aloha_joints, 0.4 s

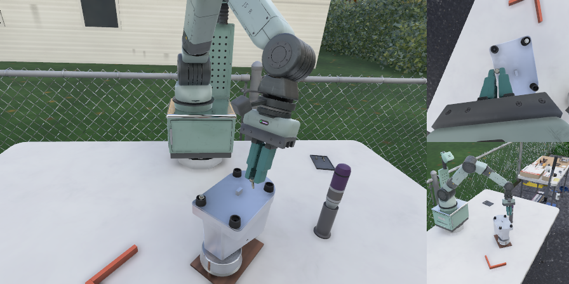R joints -6 36 18 93 -32 51 -91, 535 87 279, 19 -20 -96, -75 -66 -1, 11. Camera 923 -43 551, -89 10 -45, 9 100 4
[-0.101, 0.621, 0.306, 1.621, -0.561, 0.885, -1.595, 0.11]

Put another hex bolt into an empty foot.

[-0.147, 0.701, 0.192, 1.605, -0.724, 0.779, -1.499, 0.00]
